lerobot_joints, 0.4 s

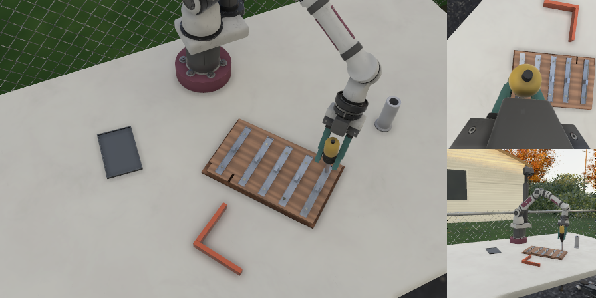R joints -22 44 78 -43 65 73, 500 105 137, 21 -30 -93, -82 -58 0, 33. Camera 942 -367 1071, -51 23 -83, 42 91 0
{"j1.pos": -21.5, "j2.pos": 43.8, "j3.pos": 78.2, "j4.pos": -43.0, "j5.pos": 65.0, "j6.pos": 72.6, "grip.pos": 41}

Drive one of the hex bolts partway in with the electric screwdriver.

{"j1.pos": -27.6, "j2.pos": 43.2, "j3.pos": 81.8, "j4.pos": -54.2, "j5.pos": 66.3, "j6.pos": 85.0, "grip.pos": 0}
